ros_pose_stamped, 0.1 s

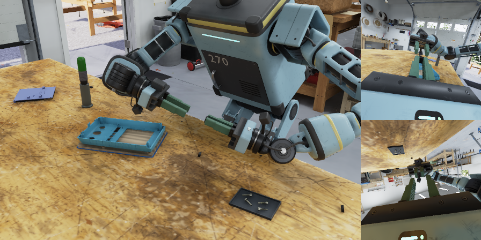R 502 142 182, -42 82 -38, -88 -47 -3, 28. L 473 218 163, 40 -87 29, -91 -42 0, 10. Base. Camera 1158 793 597, -63 -64 -44, -71 71 -1
right_pose: {position: {x: 0.5023, y: 0.1421, z: 0.1823}, orientation: {x: -0.718, y: 0.420, z: 0.469, w: 0.296}}
right_gripper: {position: 0.0284}
left_pose: {position: {x: 0.4727, y: 0.2178, z: 0.1629}, orientation: {x: 0.503, y: -0.322, z: 0.677, w: 0.430}}
left_gripper: {position: 0.0099}
base: {forward: 0.0000, left: 0.0000, turn_left: 0.000}

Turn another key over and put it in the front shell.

right_pose: {position: {x: 0.4941, y: 0.1693, z: 0.1799}, orientation: {x: -0.694, y: 0.441, z: 0.481, w: 0.306}}
right_gripper: {position: 0.0234}
left_pose: {position: {x: 0.4757, y: 0.2119, z: 0.1672}, orientation: {x: 0.484, y: -0.310, z: 0.691, w: 0.438}}
left_gripper: {position: 0.0072}
